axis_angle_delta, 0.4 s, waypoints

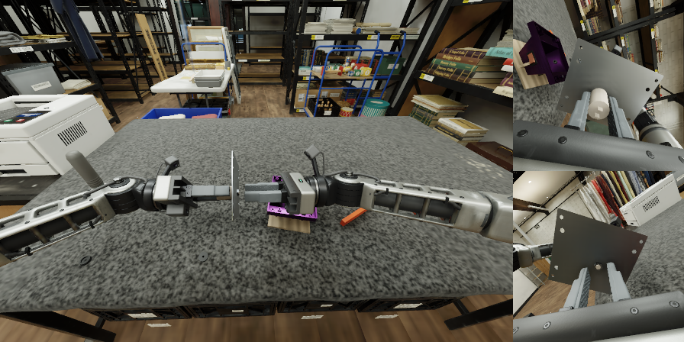R 385 3 181, 0 100 0, 93 0 -36, 28. L 384 56 181, 0 -100 0, -50 0 87, 27. Base. Camera 125 -3 455, 77 -2 -64, -3 -100 0

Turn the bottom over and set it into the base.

right position: -0.1 1.7 0.0; rotation: -0.84 -0.20 -0.51 0.4
left position: 0.0 0.0 0.0; rotation: -1.00 -0.09 -0.02 0.1; gripper: 1.7
base: 0.0 0.0 0.0
